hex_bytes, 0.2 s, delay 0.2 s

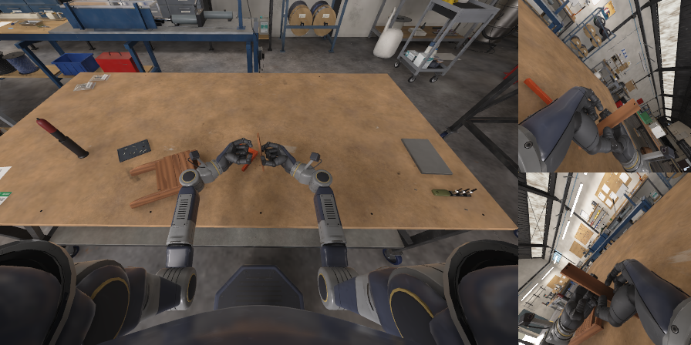R 2 488 425, -100 0 0, 0 0 100, 11, tips 17 29 107, 17 65 108, 6 45 62, -10 43 56, -21 42 51. L -20 468 423, 100 -6 0, 0 0 -100, 22, tips 17 -21 107, 17 -72 108, 6 -44 74, -10 -40 66, -21 -39 59. Base. Head 0 55. Camera 669, 0 82 57, 100 0 0

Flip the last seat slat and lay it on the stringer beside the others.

800800800800800800FFF8008008008008008008008008008008008008008008008087F388C81A84D7CAC5E800800800800800800800800800800800800800800800800800800800800
